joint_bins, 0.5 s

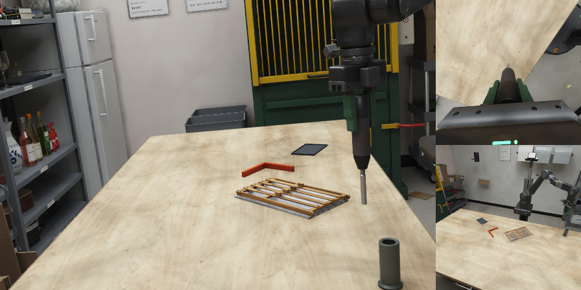R joints -58 46 51 1 82 115, 445 500 1075, -1 1 -100, -84 -54 0, 36. Torso joints 479. Base. Camera 612 1558 1312, 11 -97 -24, -99 -9 -11

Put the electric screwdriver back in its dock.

110 153 82 128 148 147 61 128 128 128 128
